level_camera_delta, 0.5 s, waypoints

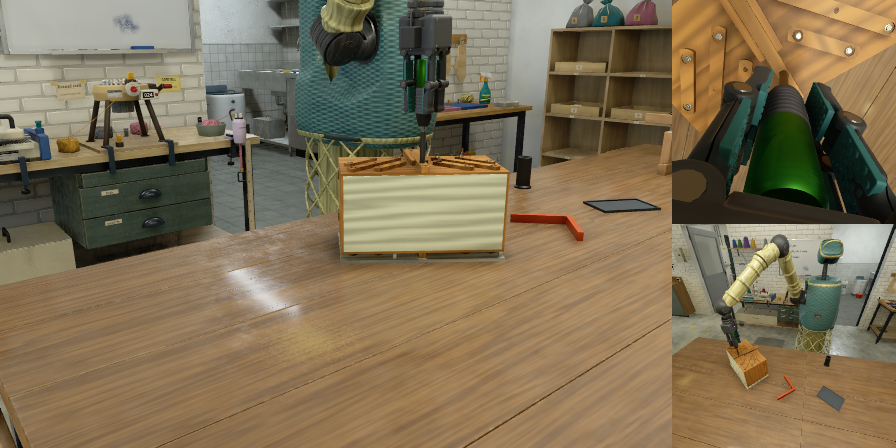R 158 95 1082, 2 100 3, 68 1 -73, 29. Base. Camera 387, 0 29 96, 100 1 0

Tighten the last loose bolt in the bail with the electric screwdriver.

R500505501500500500472 B500500500
